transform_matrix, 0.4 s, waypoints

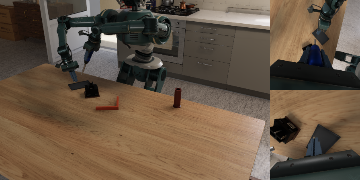R 417 -218 820, -6 33 -94, 21 -92 -33, 2. L 426 -69 1017, 0 -47 -88, -98 -16 8, 34. Base. Camera 1499 1044 1551, -73 -52 -45, -58 82 0
right matrix: 0.977 0.207 -0.057 0.417 0.214 -0.920 0.329 -0.218 0.015 -0.333 -0.943 0.820; gripper: 0.002
left matrix: 0.178 -0.984 0.004 0.426 -0.867 -0.159 -0.472 -0.069 0.465 0.080 -0.882 1.017; gripper: 0.034
base: 0.000 0.000 0.000

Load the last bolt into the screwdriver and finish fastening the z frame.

right matrix: 0.687 0.720 -0.100 0.422 0.632 -0.523 0.572 -0.194 0.359 -0.456 -0.814 0.840; gripper: 0.000
left matrix: 0.177 -0.984 0.004 0.426 -0.867 -0.158 -0.473 -0.069 0.466 0.080 -0.881 1.018; gripper: 0.000
